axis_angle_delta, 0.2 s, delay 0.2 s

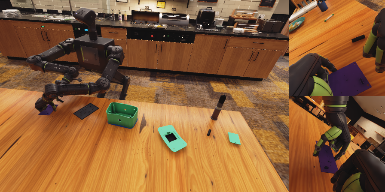R 470 -38 73, 41 -8 -91, 89 -18 42, 0, tips 21 44 80, 17 48 124, 6 44 75, -10 40 67, -22 39 60. L 564 -23 63, -16 -6 -99, -32 95 -1, 41, tips 15 -9 124, 15 -84 125, 6 -45 65, -10 -42 58, -21 -41 52. Base. Camera 1059 791 748, -77 -25 -59, -34 94 5

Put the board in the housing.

right position: 0.1 0.0 0.0; thumb: 0.0 0.0 0.0; index: 0.0 -0.1 0.0; middle: 0.0 0.0 0.0; ring: 0.0 0.0 0.0; little: 0.0 0.0 0.1
left position: 0.0 0.0 1.1; rotation: 0.48 0.85 -0.20 0.1; gripper: 2.6; thumb: 0.0 -0.7 0.0; index: 0.0 0.6 0.0; middle: 0.0 0.0 0.0; ring: 0.0 0.0 0.0; little: 0.0 0.1 0.0
base: 0.0 0.0 0.0
